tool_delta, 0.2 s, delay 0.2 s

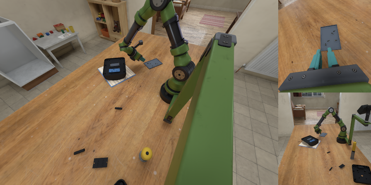R 28 462 680, 57 70 43, 58 3 -82, 22. Camera 537, 0 81 59, 100 0 0

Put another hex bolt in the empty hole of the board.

R515504548503529494500
